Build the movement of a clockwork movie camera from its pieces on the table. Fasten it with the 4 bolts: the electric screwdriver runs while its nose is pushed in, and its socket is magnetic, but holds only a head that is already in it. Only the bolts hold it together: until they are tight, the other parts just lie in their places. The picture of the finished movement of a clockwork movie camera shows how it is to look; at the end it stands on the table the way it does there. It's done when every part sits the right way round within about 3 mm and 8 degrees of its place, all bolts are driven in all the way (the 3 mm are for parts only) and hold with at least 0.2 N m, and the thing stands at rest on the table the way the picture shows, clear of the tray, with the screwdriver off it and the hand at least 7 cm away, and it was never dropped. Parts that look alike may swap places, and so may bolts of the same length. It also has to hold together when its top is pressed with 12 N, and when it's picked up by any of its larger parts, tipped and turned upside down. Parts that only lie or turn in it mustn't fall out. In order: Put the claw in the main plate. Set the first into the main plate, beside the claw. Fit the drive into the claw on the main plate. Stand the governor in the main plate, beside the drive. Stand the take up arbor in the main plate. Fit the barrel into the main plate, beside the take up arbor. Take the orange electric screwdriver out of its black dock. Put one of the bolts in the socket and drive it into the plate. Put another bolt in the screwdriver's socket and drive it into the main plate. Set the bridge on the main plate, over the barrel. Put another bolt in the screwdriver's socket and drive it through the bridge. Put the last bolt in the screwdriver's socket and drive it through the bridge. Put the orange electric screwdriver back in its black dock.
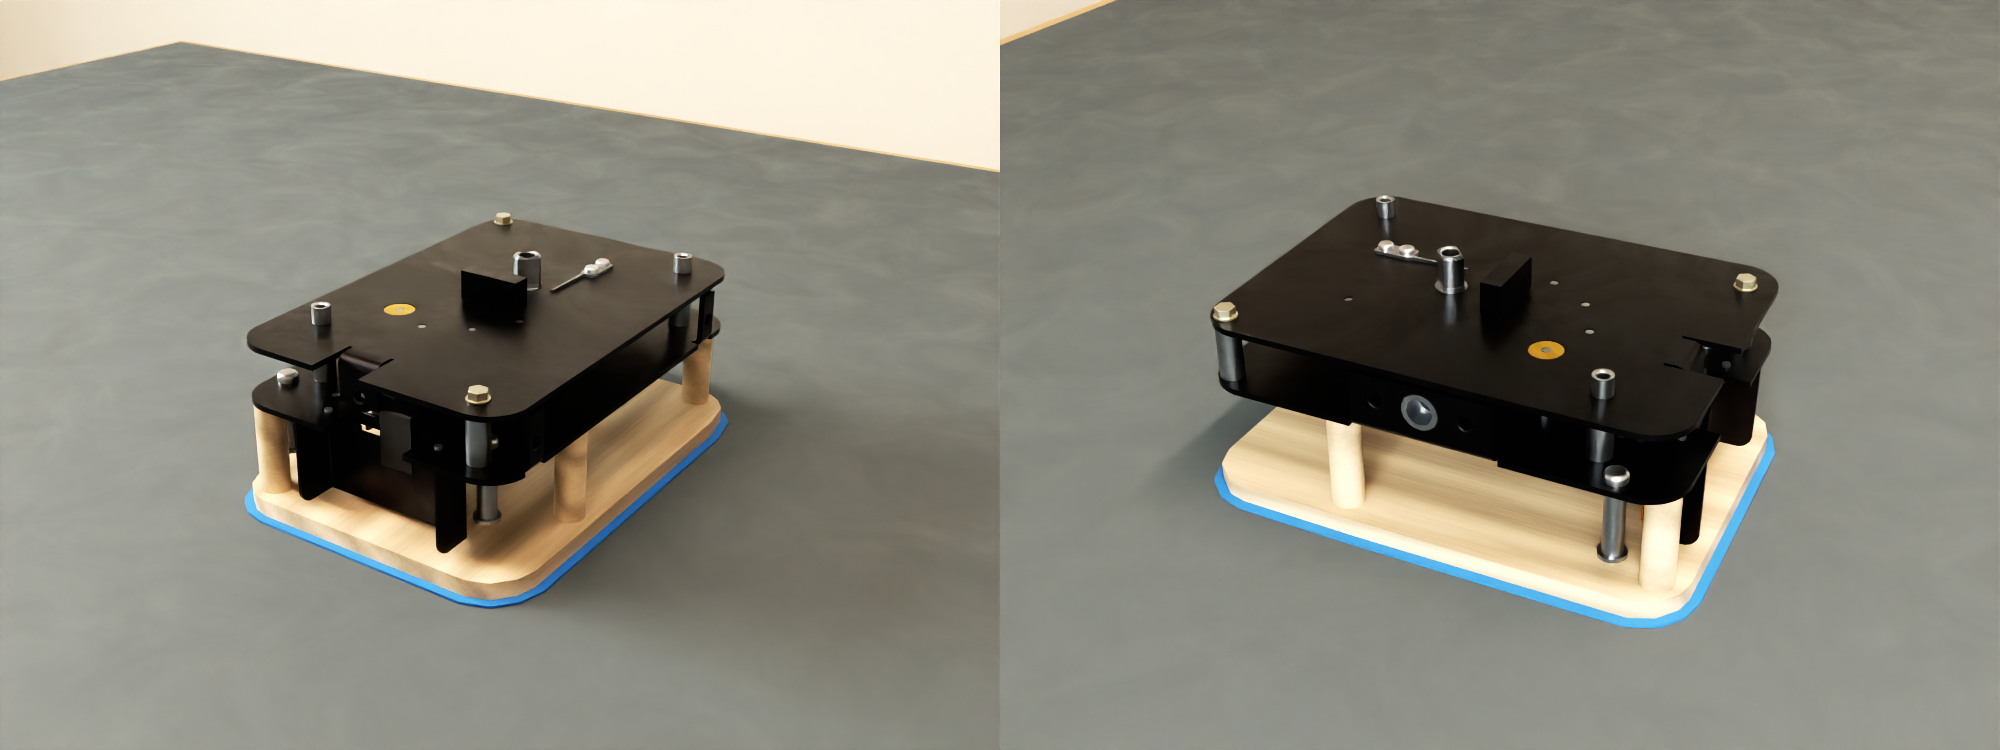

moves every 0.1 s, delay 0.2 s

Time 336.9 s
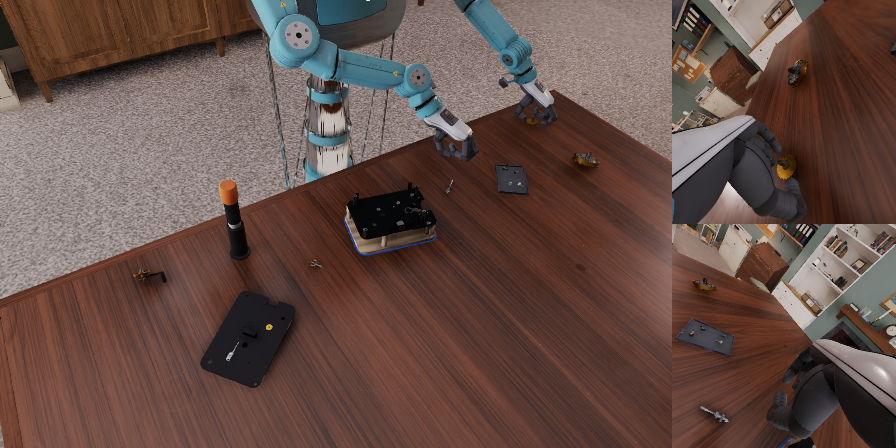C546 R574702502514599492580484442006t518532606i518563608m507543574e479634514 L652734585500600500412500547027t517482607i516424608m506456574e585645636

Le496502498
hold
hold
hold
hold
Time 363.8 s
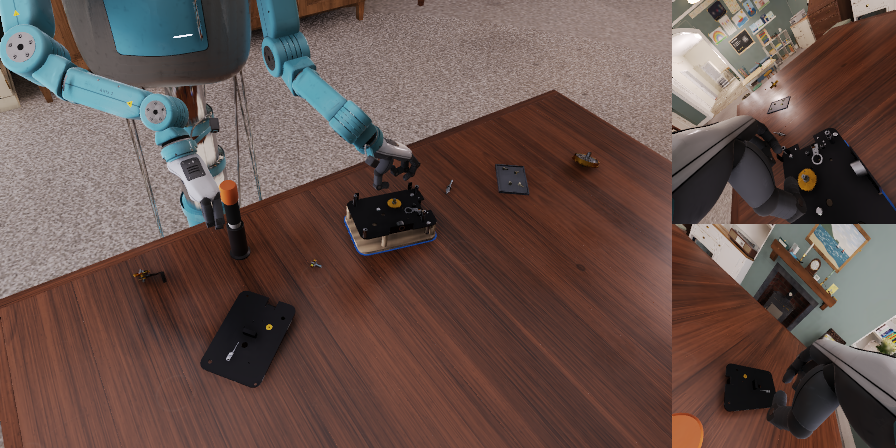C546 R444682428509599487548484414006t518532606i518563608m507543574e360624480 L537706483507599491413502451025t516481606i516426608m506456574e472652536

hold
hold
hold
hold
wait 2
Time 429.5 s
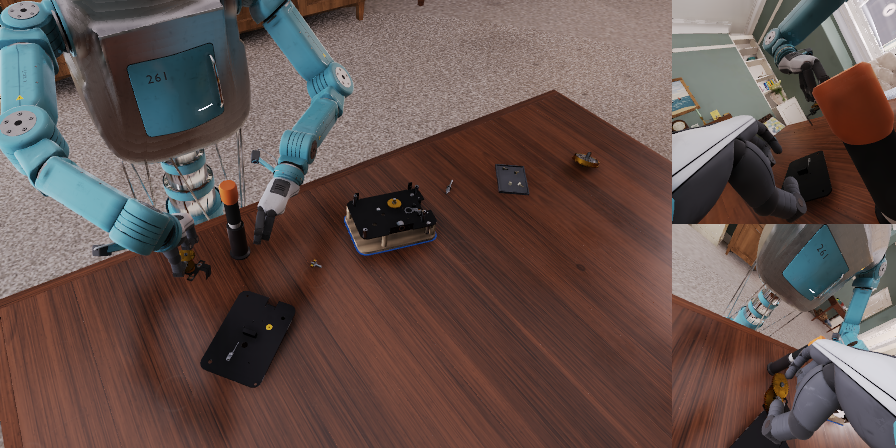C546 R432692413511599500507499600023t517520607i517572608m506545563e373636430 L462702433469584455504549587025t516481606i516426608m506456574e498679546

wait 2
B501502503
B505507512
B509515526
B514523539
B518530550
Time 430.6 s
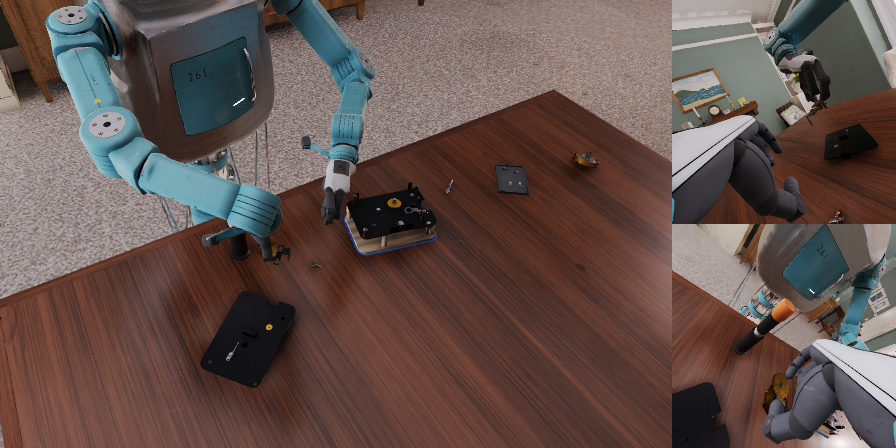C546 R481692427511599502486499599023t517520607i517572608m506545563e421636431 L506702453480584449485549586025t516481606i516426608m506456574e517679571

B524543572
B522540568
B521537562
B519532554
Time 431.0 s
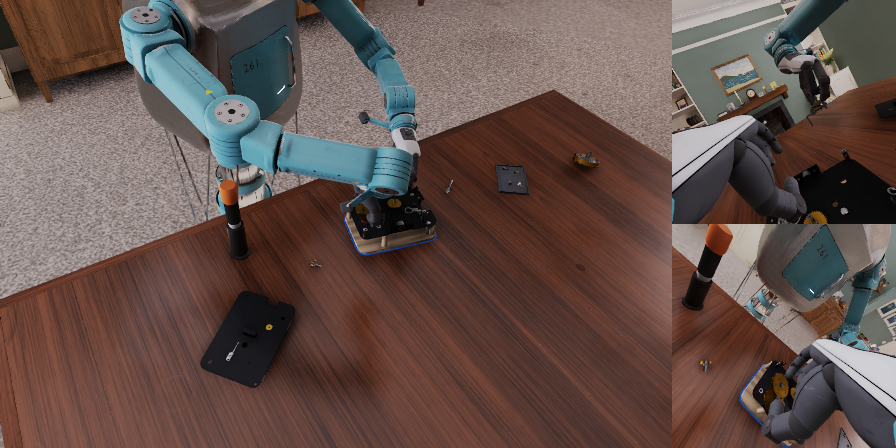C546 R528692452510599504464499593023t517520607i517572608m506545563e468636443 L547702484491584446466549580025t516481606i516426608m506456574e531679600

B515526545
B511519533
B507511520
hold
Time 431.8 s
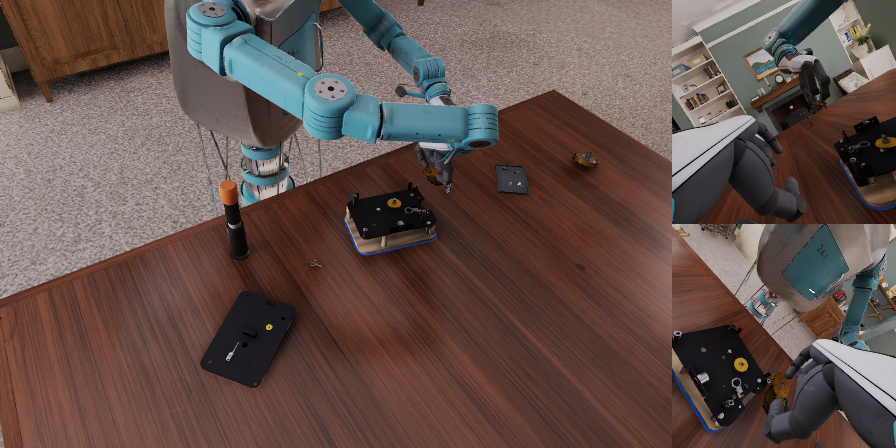C546 R556692475509599506450500587023t517520607i517572608m506545563e498636457 L569702509500584445454549574025t516481606i516426608m506456574e536679622

hold
hold
hold
hold
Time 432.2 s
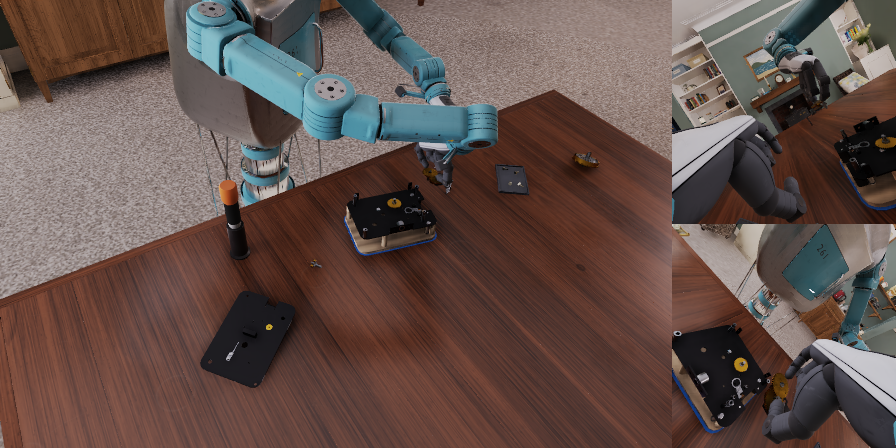C546 R556692475509599506450499587023t517520607i517572608m506545563e498636457 L570702509500584445454549574025t516481606i516426608m506456574e536679622

hold
hold
Rt500507498
hold
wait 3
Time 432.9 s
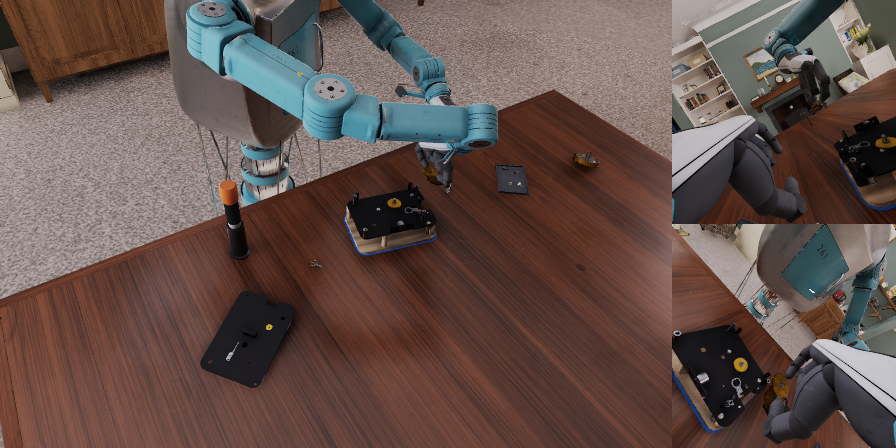C546 R556692475509599506450499587023t516520607i517572608m506545563e498636457 L570702509500584445454549574025t516481606i516426608m506456574e536679622

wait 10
R498502501 L501502499
R495506502 L504507496500500499500
R491511503 L507513492500499498500
R486517504 L511519489
R481522506 L513523488501499499500
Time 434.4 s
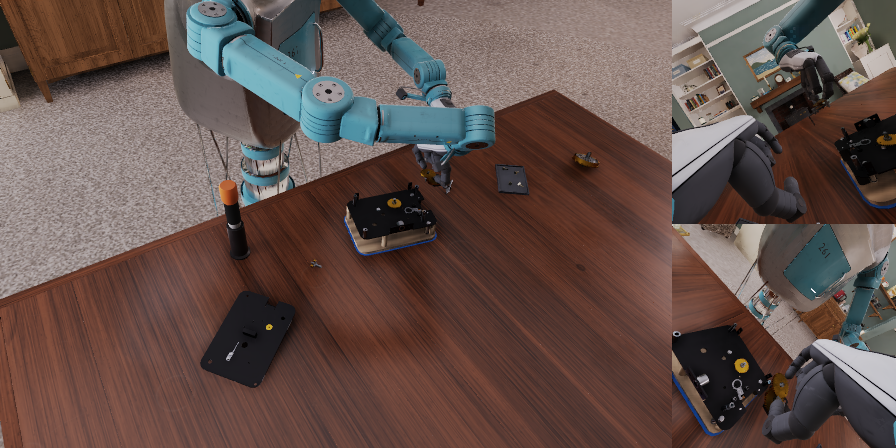C546 R554695476509599506450500586023t516520607i517572608m506545563e496638455 L572705508501584445454549574025t516481606i516426608m506456574e536679620

R478525507 L514522487500500500500
R480526506 L511519488500500501500
R487524505 L509514492500500501500
R493520503 L506509495
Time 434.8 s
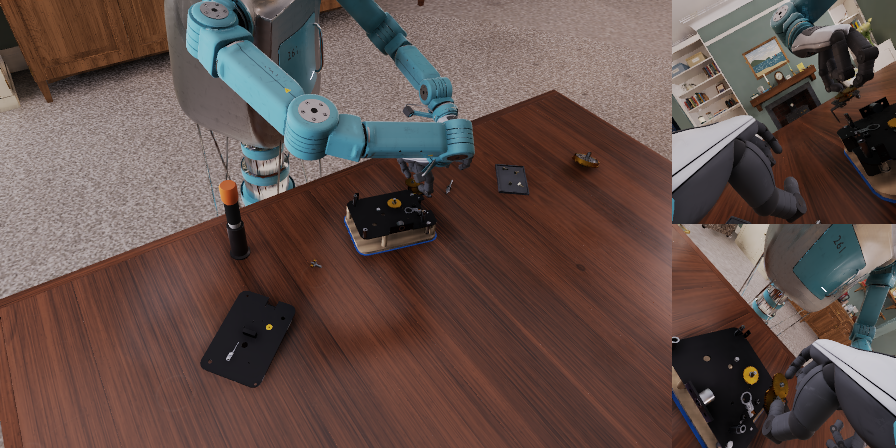C546 R545705479509599506450500587023t516520607i517572608m506545563e489644449 L577714502501584446454549574025t516481606i516426608m506456574e539677613

R497515501 L504504499500500501500
R499509500
L500500500
hold
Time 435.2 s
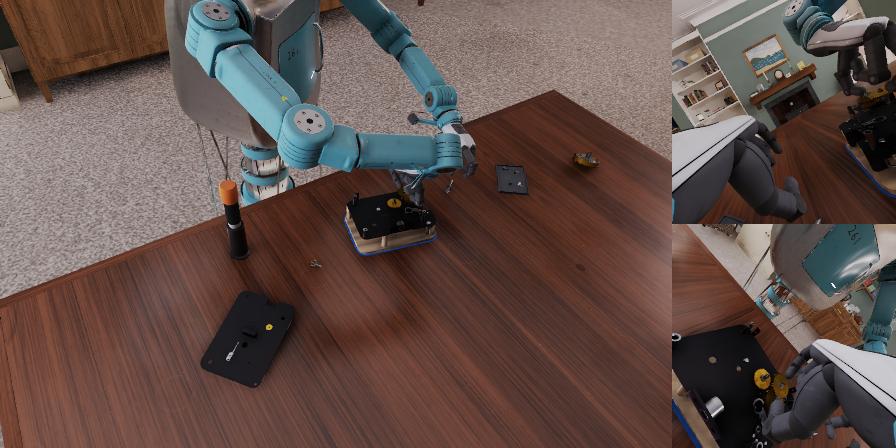C546 R544712480509599506450499587023t516520607i517572608m506545563e487648449 L579716501500584445453548574025t516481606i516426608m506456574e541675611

hold
hold
hold
R500500500
hold
hold
hold
hold
Rt501507498
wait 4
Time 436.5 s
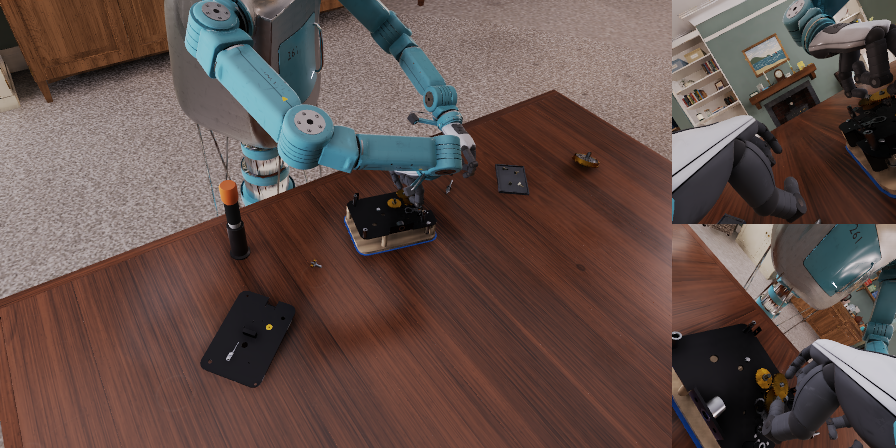C546 R544712480509599506450499586023t517520607i517572608m506545563e487648450 L579716501500584445453548574025t516481606i516426608m506456574e541675611

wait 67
R500500500501501499500
R500501500502501497500
R500501500503500495500
R500501499505500493500
R500503499505501494500
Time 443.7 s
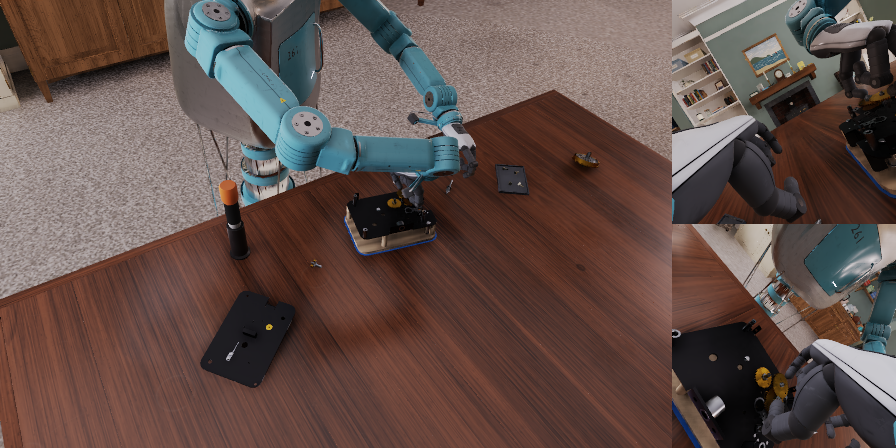C546 R544712480513599509450499587023t517520607i517572608m506545563e485648448 L579716501500584445453548574025t516481606i516426608m506456574e541675611

R500507499503501496500
R500509500
R499509500
R500507500
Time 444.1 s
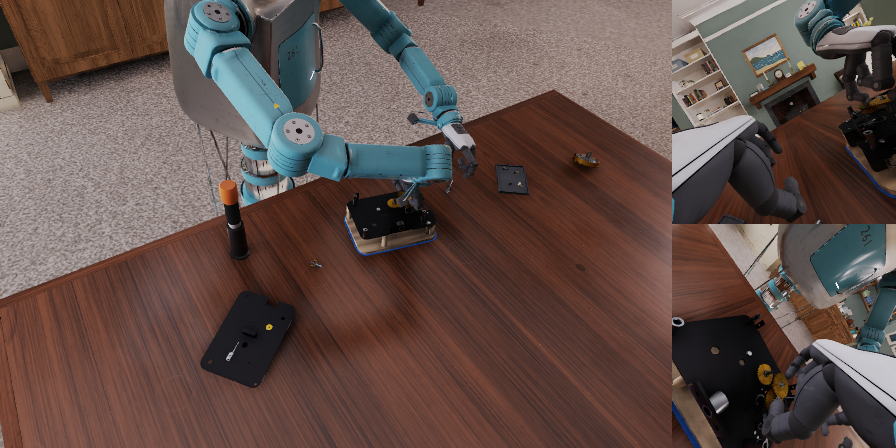C546 R544715480520597513451498587023t517520607i517572608m506545563e482651447 L579716501500584445453548574025t516481606i516426608m506456574e541675611

hold
hold
hold
hold
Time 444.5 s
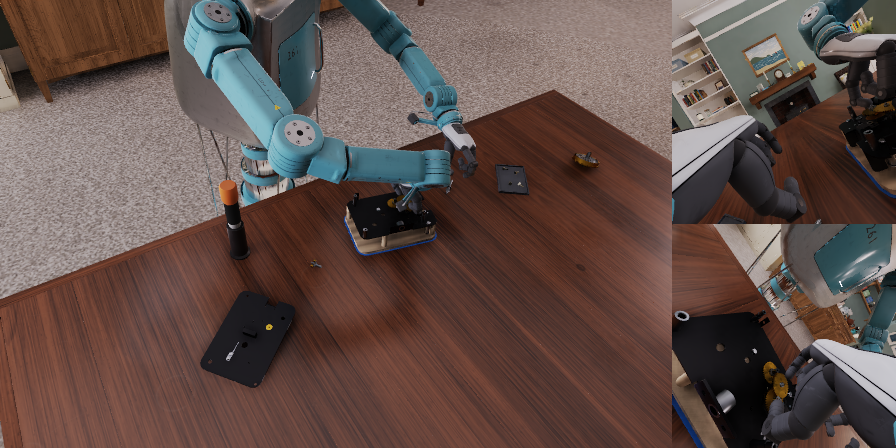C546 R544717480520597513451498587023t517520607i517572608m506545563e483652447 L579716501500584445453548574025t516481606i516426608m506456574e541675611

Re496515505
hold
hold
hold
hold
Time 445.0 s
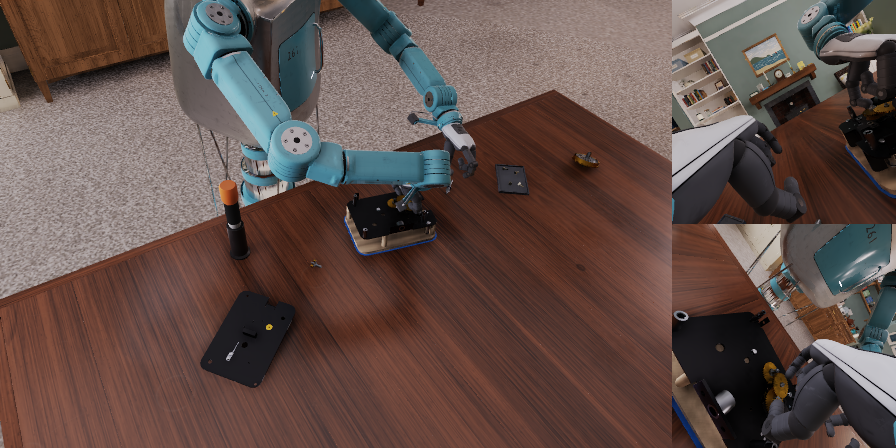C546 R544717480520597513451498587023t517520607i517572608m506545563e482655449 L578716501500584445453548574025t516481606i516426608m506456574e541675611

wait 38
R500500500500500499500
R500500500501500498500
R500501499502500499500
hold
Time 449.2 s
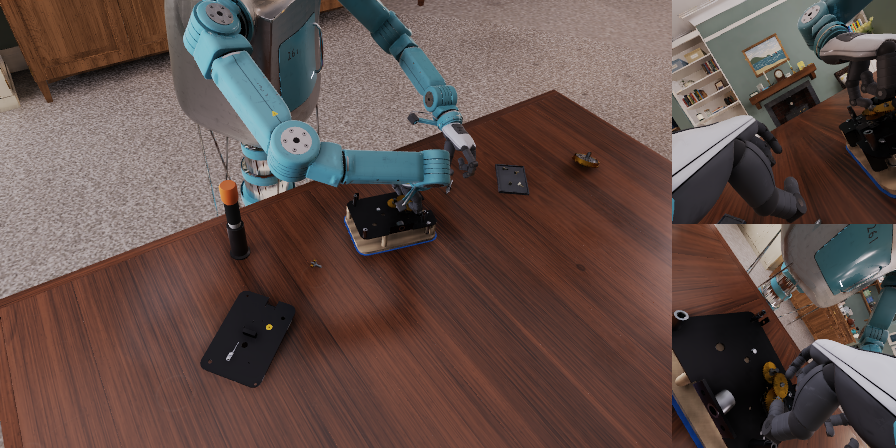C546 R544717480521597514451498587023t517520607i517572608m506545563e481656448 L579716501500584445453548574025t516481606i516426608m506456574e541675611

R500501500
R500501501
R500501500
R500501500
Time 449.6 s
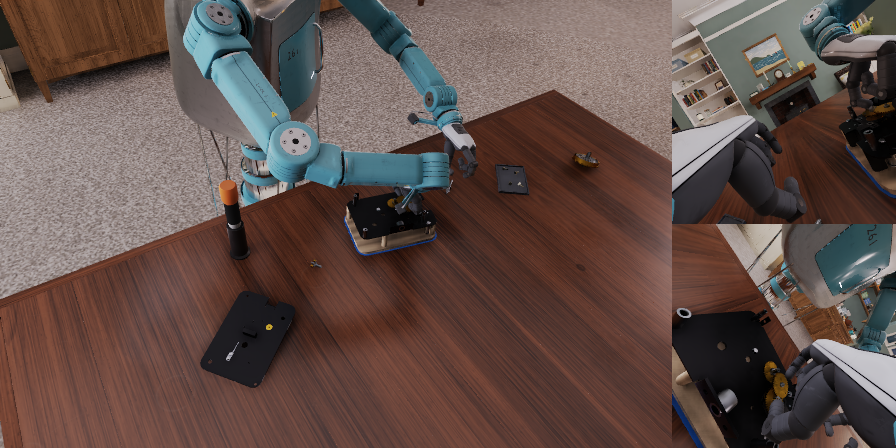C546 R544717480521597515451497587023t517520607i517572608m506545563e481656449 L579716501500584445453548574025t516481606i516426608m506456574e541675611

R500501500500500499500
R500501500
hold
R500501500
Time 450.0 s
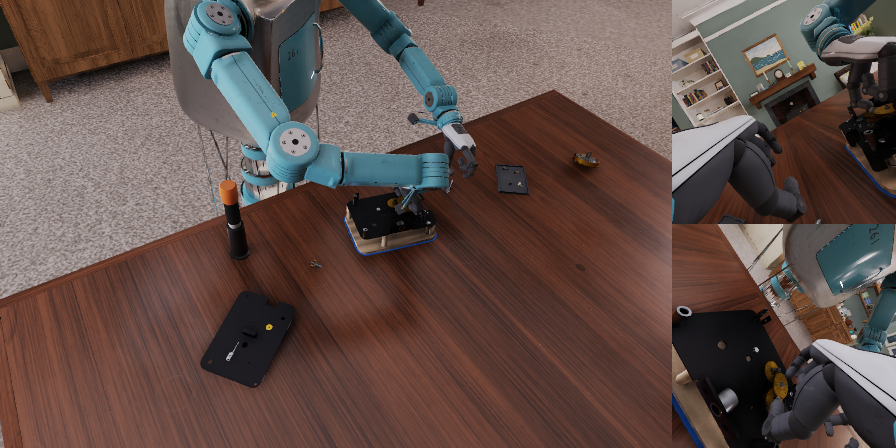C546 R544718480522596515451498587023t517520607i517572608m506545563e481656449 L579716501500584445453548574025t516481606i516426608m506456574e541675611

hold
hold
hold
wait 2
Re496522512
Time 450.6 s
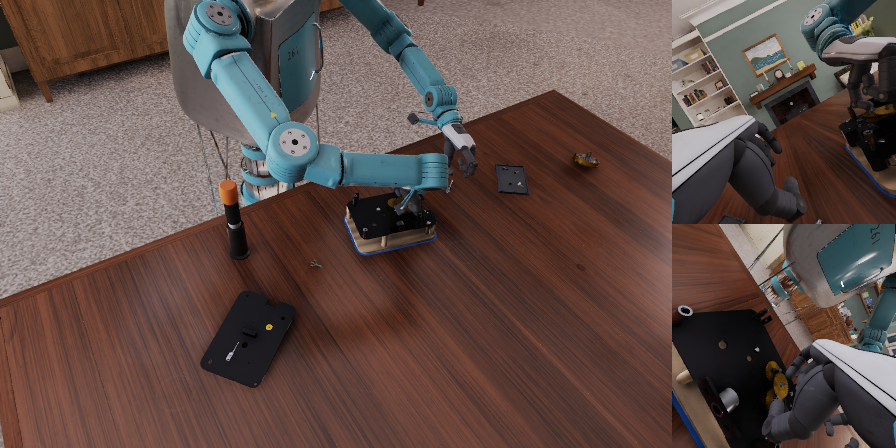C546 R544718480522596515451498587023t517520607i517572608m506545563e481656449 L579716501500584445453548574025t516481606i516426608m506456574e541675611

hold
hold
hold
hold
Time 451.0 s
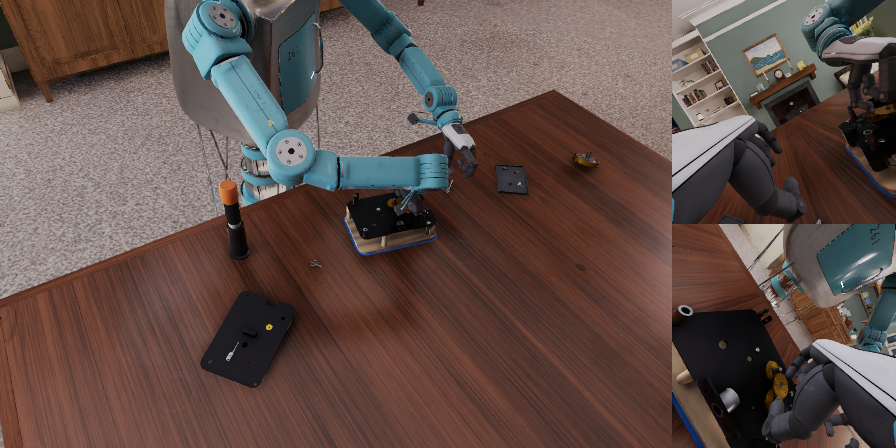C546 R544718480522596515451498587023t517520607i517572608m506545563e480662452 L579716501500584445453548574025t516481606i516426608m506456574e541675611

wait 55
R500501500i501493498
Rt500503499i500497499
Rt500499500i500501500
hold
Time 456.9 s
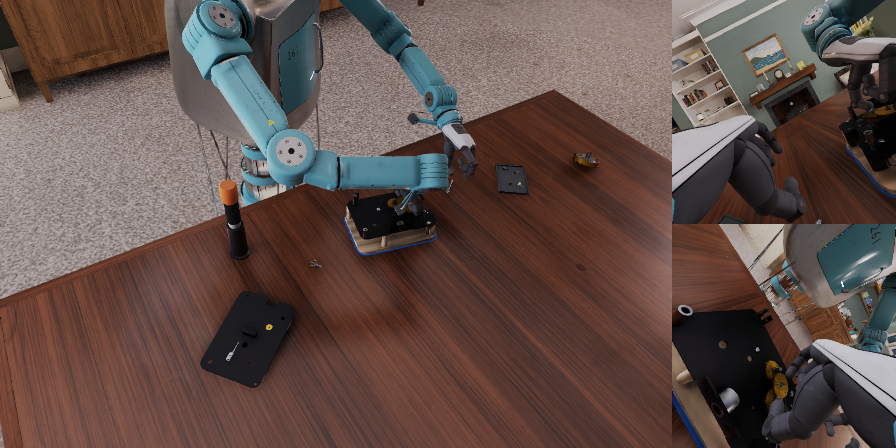C546 R544718480522596515451498587023t516521607i517572608m506545563e480662452 L578716501500584445453548574025t516481606i516426608m506456574e541675611

Rt500497500i500502500
Rt500499500i500503500m500500502
Ri500502500m500499506
Rm500498507
Rm500499507
Rm500500505
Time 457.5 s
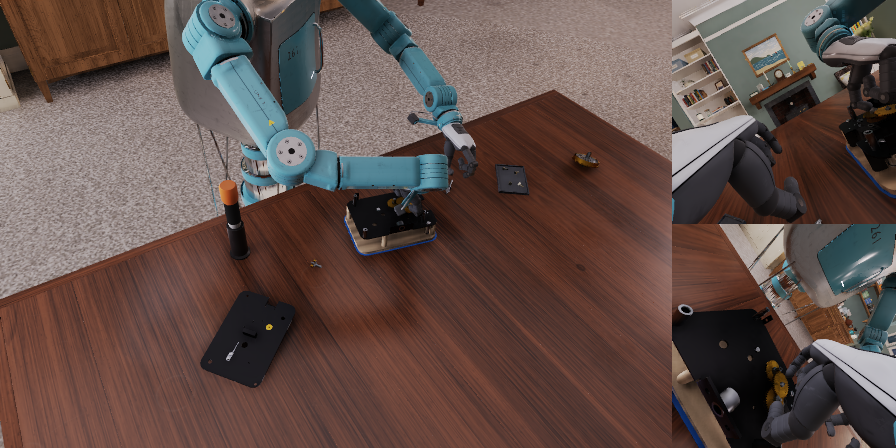C546 R544718480522596515451498587025t516519607i517575608m506544567e480662452 L579716501500584445453548574025t516481606i516426608m506456574e541675611

Rm500501504
hold
hold
hold
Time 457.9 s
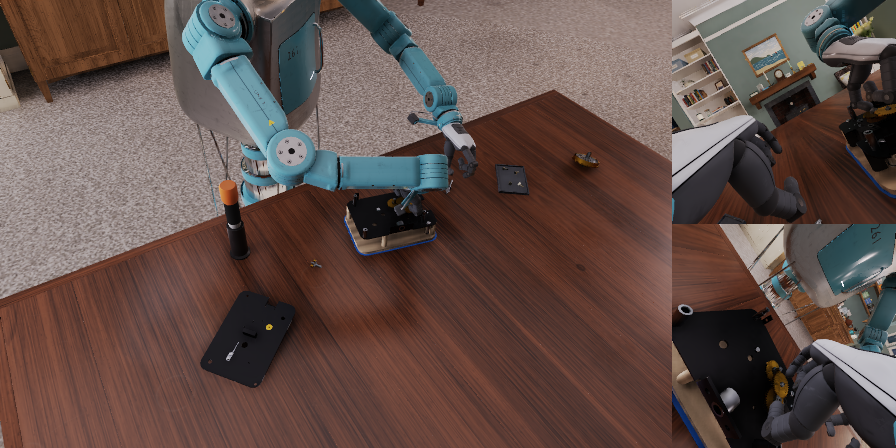C546 R544718480522596515451498587025t516519607i517575608m506543573e480662452 L579716501500584445453548574025t516481606i516426608m506456574e541675611

R500497500
R500493500
R500489500
R500486500
R500482500
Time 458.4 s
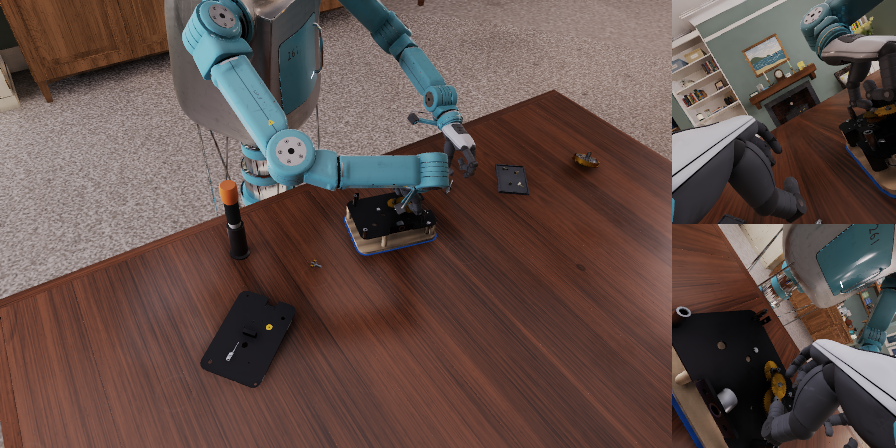C546 R544716480522596515451498587025t516519607i517575608m506544574e480661451 L579716501500584445453548574025t516481606i516426608m506456574e541675611

R500479500
R500482500
R500487500
R500493500
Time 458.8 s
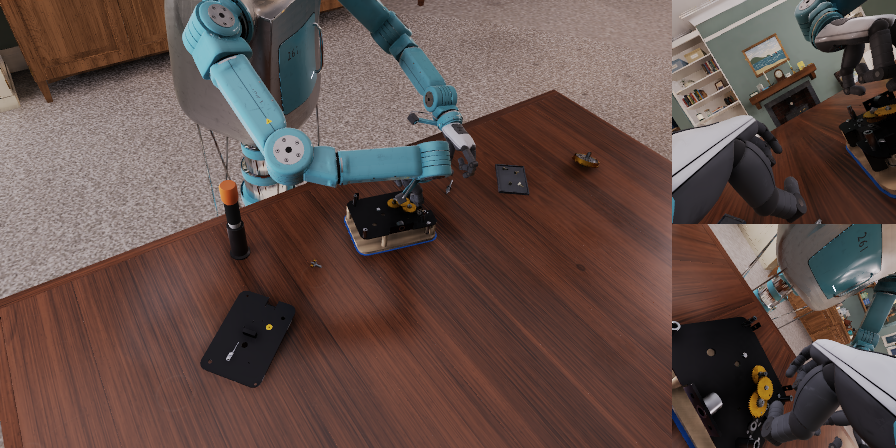C546 R544708480522596515451498587025t516519607i517575608m506544574e479659449 L579716501500584445453548574025t516481606i516426608m506456574e541675611

hold
hold
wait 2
Re500509507
hold
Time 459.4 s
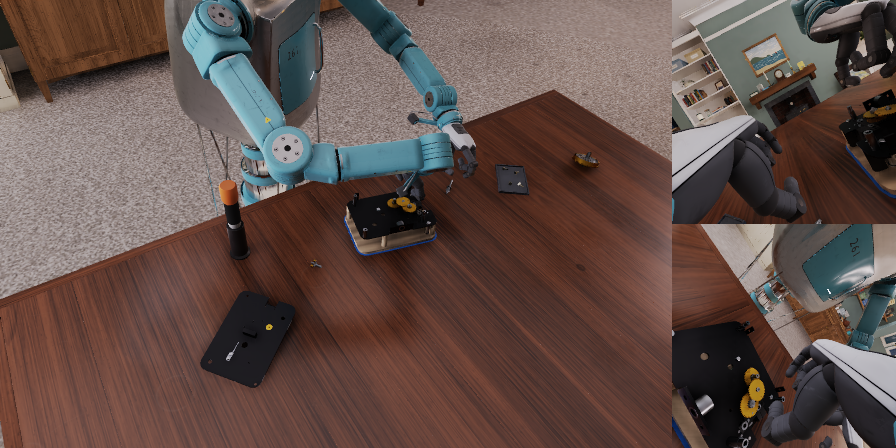C546 R544706480522596515451498587025t516519607i517575608m506544574e479658449 L579716501500584445453548574025t516481606i516426608m506456574e541675611

R500500500
hold
hold
hold
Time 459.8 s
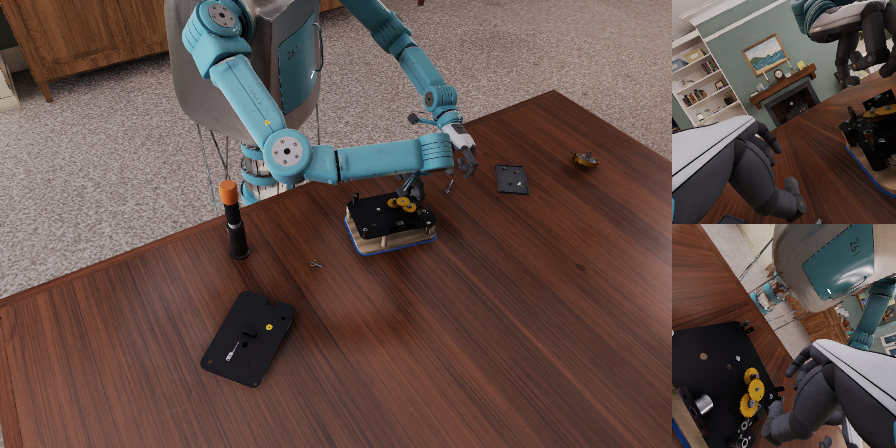C546 R544706480522596515451498587025t516519607i517575608m506544574e479660450 L579716501500584445453548574025t516481606i516426608m506456574e541675611

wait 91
R499501499t500503500i500497500
R494502496500502501500t501508500i501491500
R488503492500504502500t501511500i501489500
R480506486500507503500i501495500
R474509480499510504500t500503499
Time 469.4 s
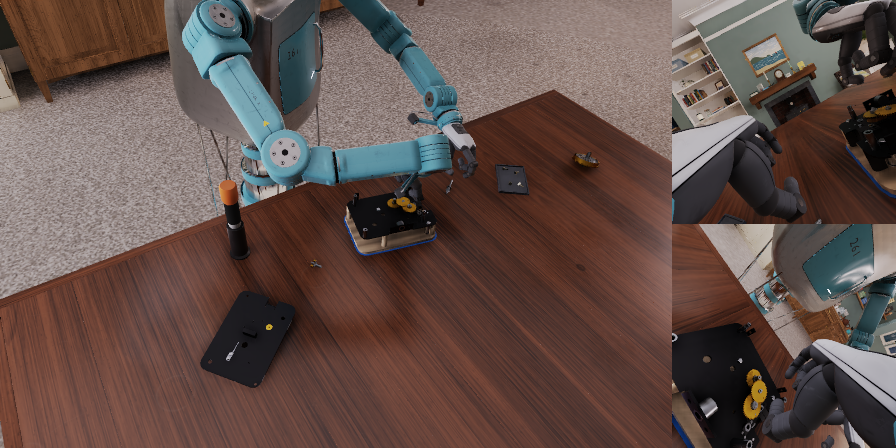C546 R542707478521597514454497589016t517525607i517567608m506544574e477661449 L579716501500584445453548574025t516481606i516426608m506456574e541675611

R468510476499513505500t500499498i501496498m500500499
R464510474499514505500t500505497i502489495m500500497
R462510474499515506500t501513494i503483491
R462511474498515506500t501514494i502485493m500500497
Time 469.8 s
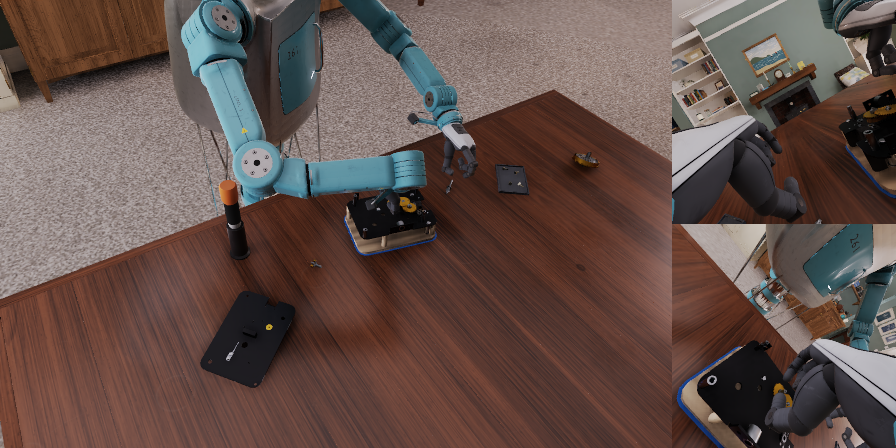C546 R528711468517598509471496596009t517529605i518562606m506544573e461662442 L579716501500584445453548574025t516481606i516426608m506456574e541675611

R461512474499514506500t500498502i498507504m500500502
R461512473499514506500t500493503
R462511473499514506500t500492504m500500502
R463510473499514506500t500496502m500500502
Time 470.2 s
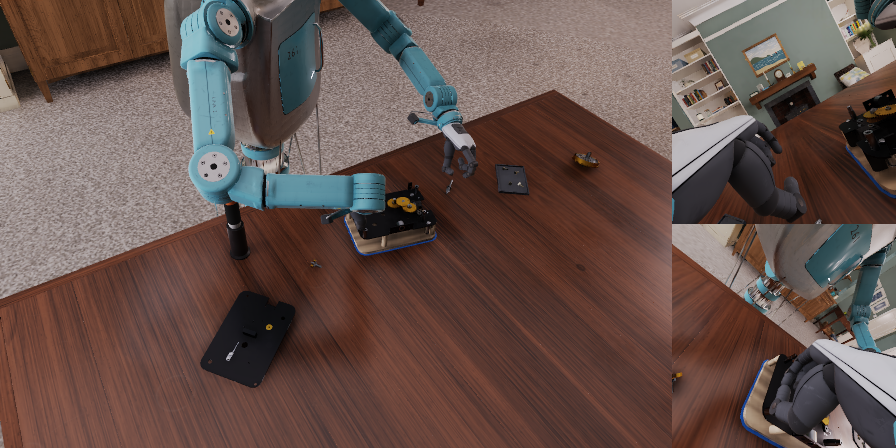C546 R511716456509599504493497600001t518535604i519559606m506544573e443659436 L579716501500584445453548574025t516481606i516426608m506456574e541675611

R468509476499513506500
R474509480499511505500e479483495
R481507486499508503500
R487504491499505502500
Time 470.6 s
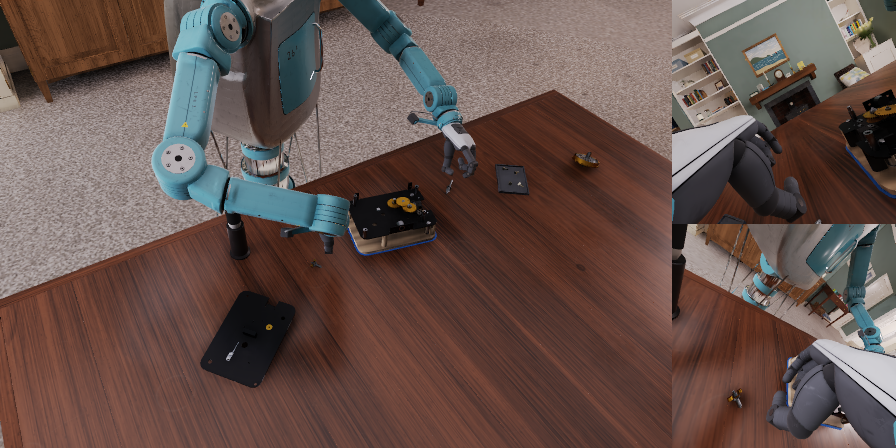C546 R496720446502600502513498599007t518531606i518563608m506544574e430652434 L578716501500584445453548574025t516481606i516426608m506456574e541675611

R493502496
hold
hold
hold
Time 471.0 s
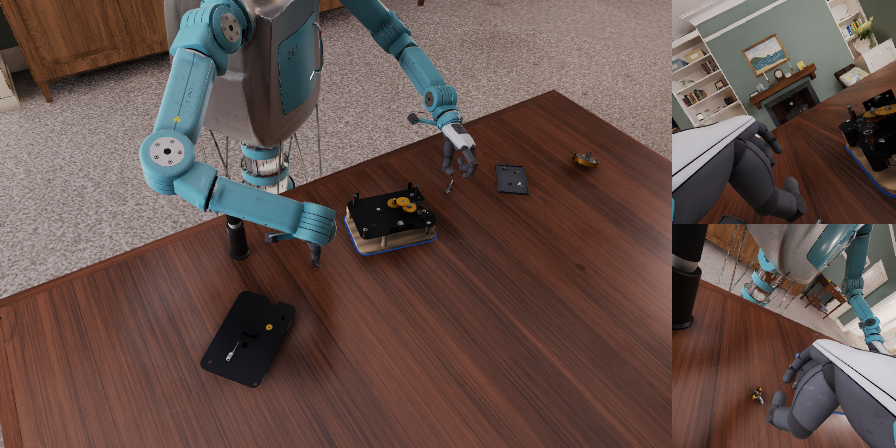C546 R493721444500600501517499599007t518531606i518563608m506544574e428650433 L579716501500584445453548574025t516481606i516426608m506456574e541675611

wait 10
R500503500
R500509500
R500515500
R501519500
R501520499
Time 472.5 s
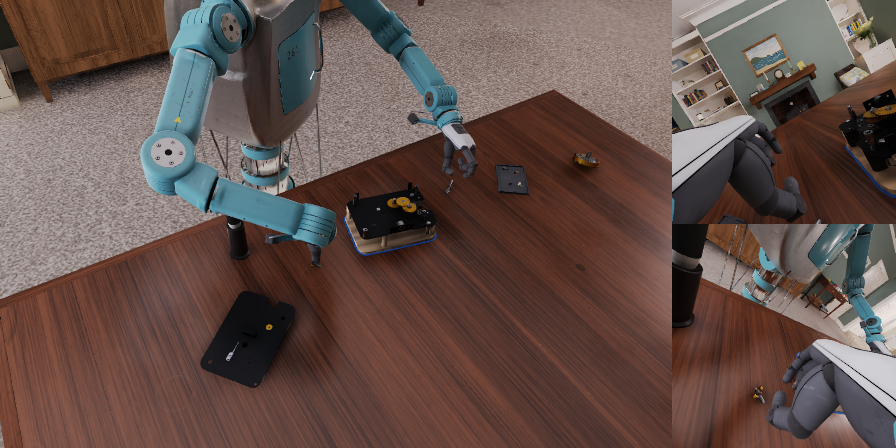C546 R493723444500600501517499599007t518531606i518563608m506544574e428652434 L579716501500584445453548574025t516481606i516426608m506456574e541675611

R500518499
R500515500499501500500
R500513501
R500511500
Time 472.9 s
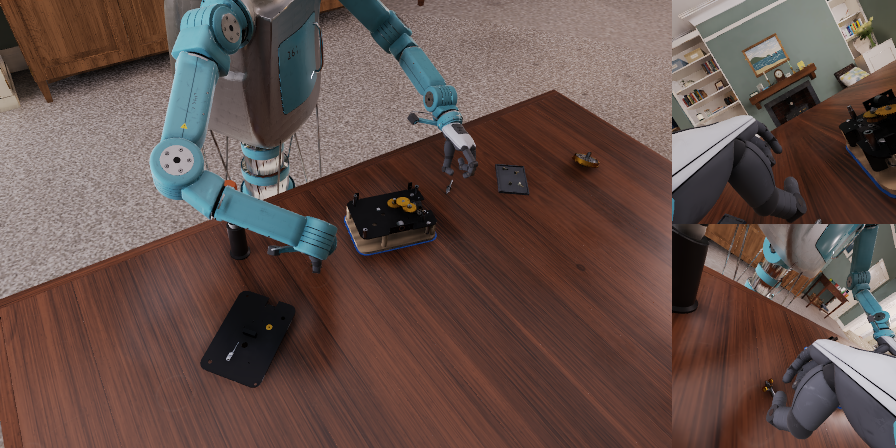C546 R493732443500600501517499599008t518531606i518563608m506544574e430656435 L579716501500584445453548574025t516481606i516426608m506456574e541675610

R500508500
R500505500
hold
hold
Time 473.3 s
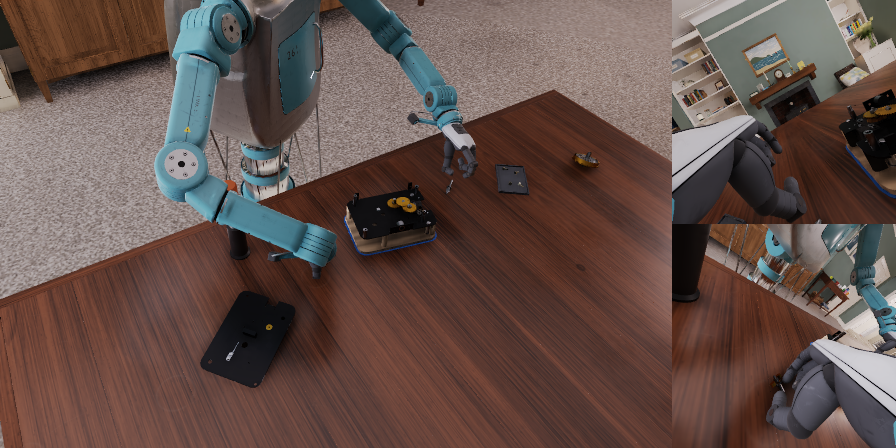C546 R493736444500600500518500598008t518531606i518563608m506544574e431658436 L579716501500584445453548574025t516481606i516426608m506456574e541675610

hold
hold
Re498510505
hold
hold
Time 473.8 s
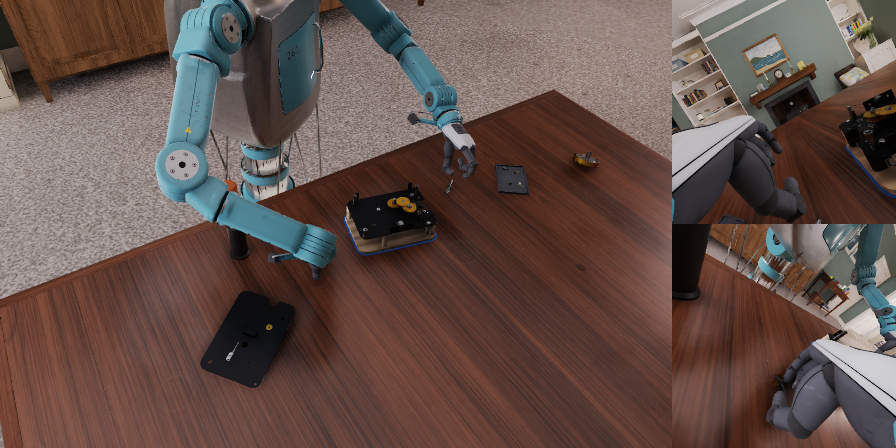C546 R493736443500600500518500598008t518531606i518563608m506544574e431660437 L579716501500584445453548574025t516481606i516426608m506456574e541675611

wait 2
Rt500503500i501497500
Rt500505500i501495500
hold
Ri500495500
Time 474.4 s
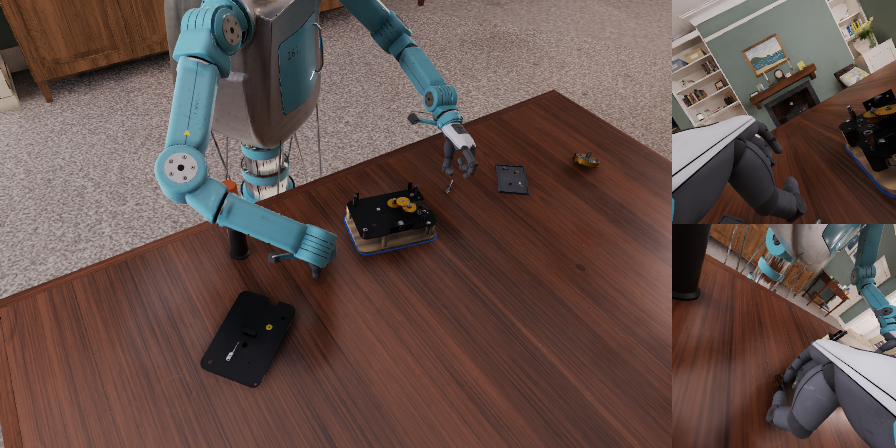C546 R493736444500600500518500598004t518533606i518561608m506544574e431661438 L579716501500584445453548574025t516481606i516426608m506456574e541675611

Ri500495500
Rt500501500i500495500
Rt500502500i501495500
Rt500503500i501495500
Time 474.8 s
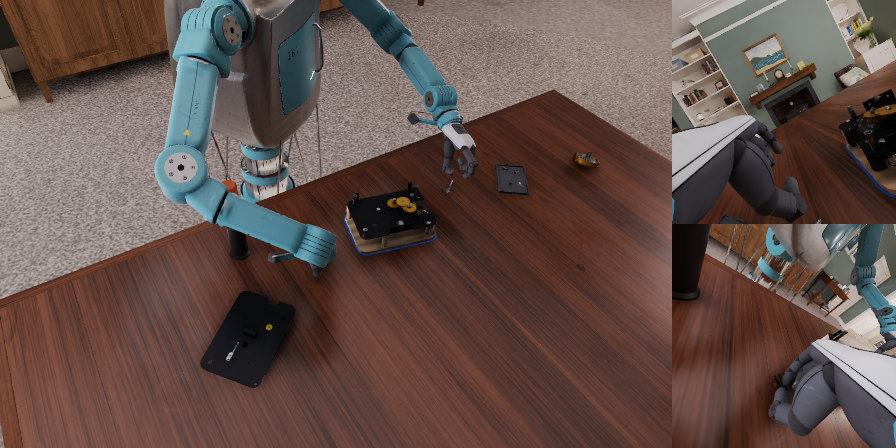C546 R493736444500600500518500598000t518536606i519556608m506544574e431661438 L579716501500584445453548574025t516481606i516426608m506456574e541675611

Rt500501499i500497499
Rt501507495i501493495m500500497
Rt502513491i503488491
Rt502514491i503488491m500500497
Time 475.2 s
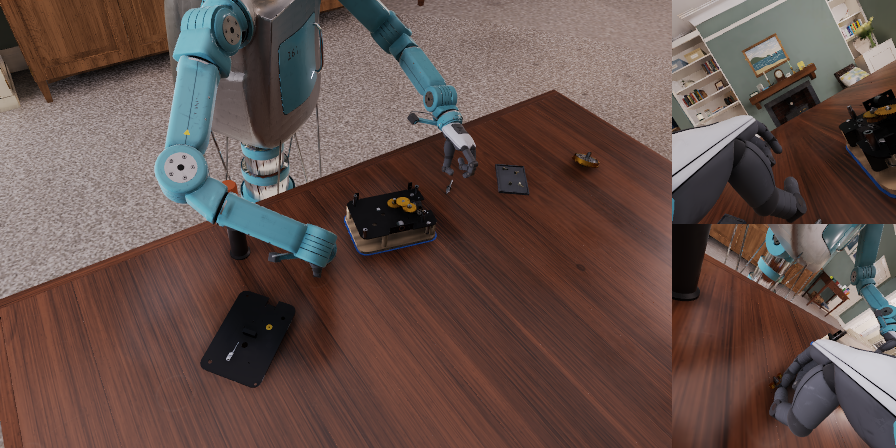C546 R493736443500600500518500598000t518537606i519553608m506544574e431661438 L579716501500584445453548574025t516481606i516426608m506456574e541675611

Rt502515491i503486491m500500497
Rm500500497
Rt502514493m500500497
Rm500500497
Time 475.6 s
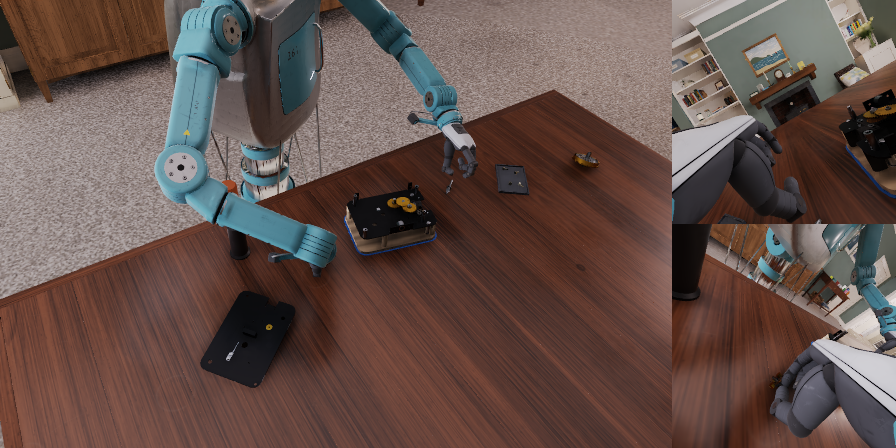C546 R493736444500600500518500598000t518538605i519552607m506544570e431661438 L579716501500584445453548574025t516481606i516426608m506456574e541675611

Rm500500497
Rm500500497
Rm500500497
Rm500500497
